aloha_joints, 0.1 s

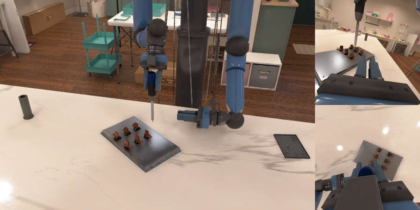R joints -27 -7 125 -13 -90 24, 455 -81 252, 51 2 -86, 1 -100 -2, 35. L joints 6 6 45 86 -92 53, 382 24 94, 4 -100 -3, -100 -4 4, 13. Torso joints 785. Camera 1369 166 747, -83 -20 -52, -24 97 0
[0.105, 0.100, 0.784, 1.502, -1.610, 0.922, 0.13, -0.470, -0.117, 2.187, -0.220, -1.572, 0.414, 0.37, 0.785]

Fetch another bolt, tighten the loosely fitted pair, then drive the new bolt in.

[0.268, -0.022, 1.042, 1.362, -1.599, 1.179, 0.24, -0.388, -0.106, 2.131, -0.185, -1.511, 0.350, 0.00, 0.785]
